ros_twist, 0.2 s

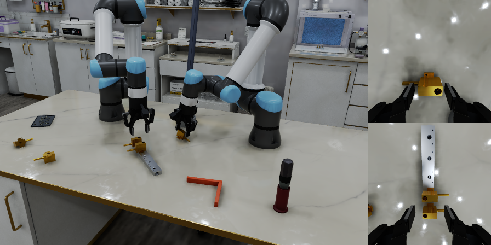R 382 -67 120, 0 0 -100, 73 -68 0, 57. L 173 47 48, -7 -21 -98, -42 -88 21, 59. Camera 1453 545 674, -86 -33 -39, -36 93 1

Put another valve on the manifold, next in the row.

right_twist: {linear: {x: 0.000, y: 0.000, z: 0.001}, angular: {x: 0.00, y: 0.00, z: 0.00}}
right_gripper: {position: 0.057}
left_twist: {linear: {x: 0.001, y: -0.004, z: -0.003}, angular: {x: 0.00, y: 0.00, z: 0.00}}
left_gripper: {position: 0.059}
